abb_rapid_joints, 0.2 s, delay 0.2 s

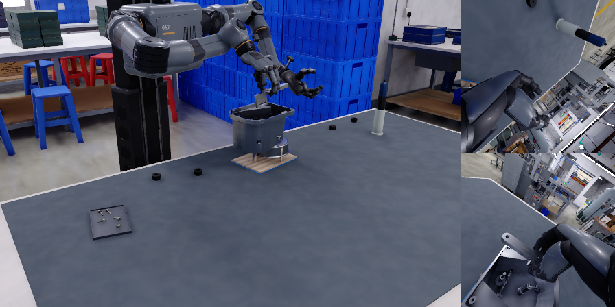R joints 72 44 -74 130 37 -98 112, 496 26 264, 12 13 -98, 97 -22 9, 32, tips 17 22 123, 26 71 124, 6 71 124, -14 43 56. L joints -6 97 -38 125 -53 -37 -52, 525 310 247, 91 -21 36, -38 -7 92, 48, tips 16 -14 123, 26 -79 124, 6 -79 124, -13 -40 66. Torso joints 658. Base. Camera 1235 -1138 613, -56 73 -39, 79 61 0
T_ROB_R: MoveAbsJ [71.7,43.6,-73.7,129.8,37.0,-98.0,111.9], vmax, fine, tool0;
T_ROB_R: g_MoveTo 32.5;
T_ROB_R: Set_thumb [17.4,21.8,123.3];
T_ROB_R: Set_index [25.7,71.0,124.4];
T_ROB_R: Set_middle [5.6,70.5,124.4];
T_ROB_R: Set_ring [-13.6,42.7,56.0];
T_ROB_L: MoveAbsJ [-5.8,97.1,-38.1,125.1,-53.5,-36.7,-52.0], vmax, fine, tool0;
T_ROB_L: g_MoveTo 48.1;
T_ROB_L: Set_thumb [16.3,-14.3,123.4];
T_ROB_L: Set_index [26.5,-78.7,124.4];
T_ROB_L: Set_middle [5.6,-79.0,124.5];
T_ROB_L: Set_ring [-13.1,-40.2,66.3];
Set_torso [657.7];
Set_base [0.0,0.0,0.0];

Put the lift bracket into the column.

T_ROB_R: MoveAbsJ [69.4,45.6,-77.4,131.9,39.8,-98.9,107.4], vmax, fine, tool0;
T_ROB_R: g_MoveTo 17.9;
T_ROB_R: Set_thumb [21.4,61.8,107.3];
T_ROB_R: Set_index [23.7,49.1,117.5];
T_ROB_R: Set_middle [5.6,49.9,116.3];
T_ROB_R: Set_ring [-13.4,42.4,56.7];
T_ROB_L: MoveAbsJ [-9.6,95.2,-36.4,125.8,-49.9,-40.8,-40.5], vmax, fine, tool0;
T_ROB_L: Set_thumb [16.4,-14.2,123.4];
T_ROB_L: Set_index [26.6,-78.3,124.4];
T_ROB_L: Set_middle [5.6,-79.1,124.4];
T_ROB_L: Set_ring [-13.3,-40.1,66.4];
Set_torso [658.8];
